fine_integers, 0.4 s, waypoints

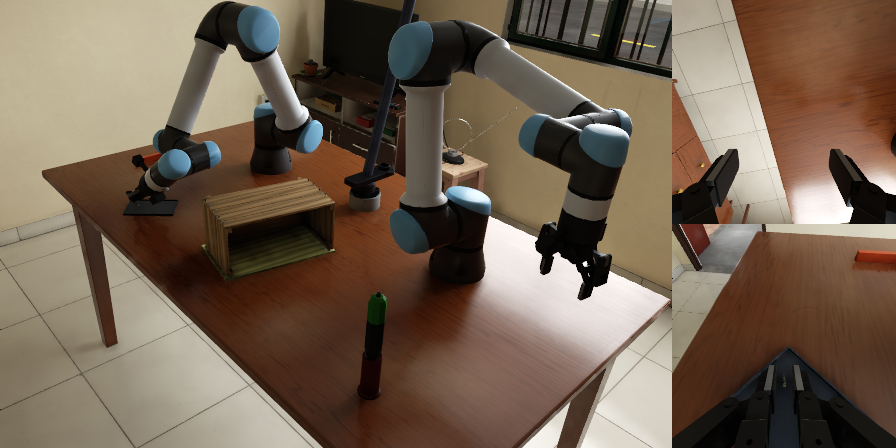R 570 -405 802, 9 -77 -64, -99 -12 1, 15. L 275 794 1021, -1 -1 -100, -21 -98 1, 84. Camera 1223 1163 1638, -60 -63 -49, -74 67 4
57025,-40522,80202,18152,-16020,8477,1546,27477,79368,102130,31181,-3287,-95,8361

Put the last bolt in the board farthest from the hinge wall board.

57016,-40613,78523,18269,-15976,8441,1080,27486,79357,102132,31234,-3293,-143,8361
